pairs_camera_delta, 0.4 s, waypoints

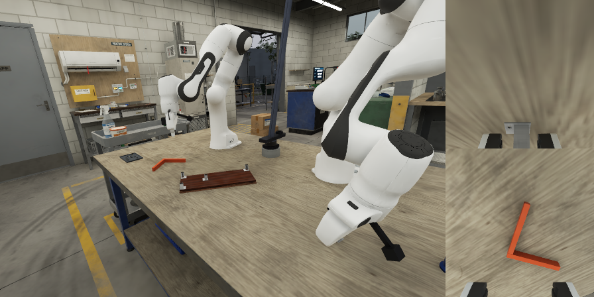R -260 -86 1118, 6 95 31, 14 30 -95, 55. L 298 215 534, -11 81 58, -87 21 -45, 30. Camera 1168, -7 -95 -30

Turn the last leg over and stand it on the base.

R: position x=+0 y=+0 z=+0 rotation rx=-0.1 ry=+0.0 rz=+0.0 | L: position x=-4 y=-3 z=+6 rotation rx=-18.1 ry=+4.7 rz=-8.9
